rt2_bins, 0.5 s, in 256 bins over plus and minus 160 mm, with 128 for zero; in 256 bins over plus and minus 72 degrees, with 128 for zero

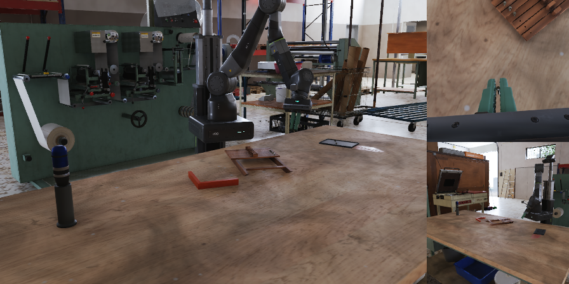R 447 186 97, 35 -34 -87, -68 -73 2, 6. Base. Camera 1902 -624 420, -93 29 -23, 30 95 -1

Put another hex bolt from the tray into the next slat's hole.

0 139 70 120 91 92 107 255 128 128 128
